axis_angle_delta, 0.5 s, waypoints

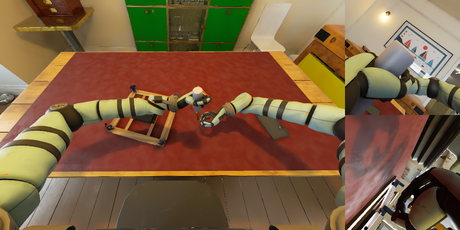R 462 -134 64, 37 87 -33, -93 36 -11, 0, tips 15 35 89, 16 44 91, 6 37 56. L 396 -123 243, -69 -71 14, -71 66 -24, 0, tips 30 -55 86, 16 -29 61, 5 -28 60. Base. Head 0 46. Camera 170 -1 540, 55 0 -84, 0 -100 0

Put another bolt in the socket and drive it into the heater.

right position: 0.0 0.0 0.0; rotation: -0.83 -0.26 -0.50 0.2; thumb: 0.0 0.2 -0.1; index: 0.0 -0.2 -0.1; middle: 0.0 0.0 -0.1
left position: 0.3 -0.2 0.1; rotation: -0.05 0.14 0.99 4.7; thumb: -0.1 -0.6 -0.3; index: 0.1 -0.8 -1.7; middle: -0.1 -1.0 -1.3
base: 0.0 0.0 0.0
head: -0.1 0.0
